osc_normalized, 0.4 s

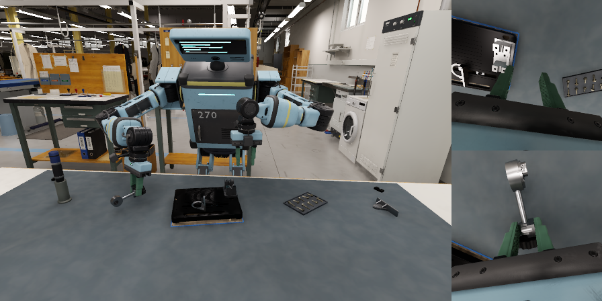R 543 -263 817, 14 -12 -98, -61 -79 1, 26. L 455 141 913, 2 0 -100, -19 98 0, 45. Base. Camera 1337 122 1271, -94 -6 -33, -7 100 1

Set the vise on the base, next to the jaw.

[0.000, -0.001, 0.031, 0.000, 0.000, 0.000, 1.00, 0.000, 0.000, 0.000, 0.000, 0.000, 0.000, 0.18, 0.000, 0.000, 0.000]
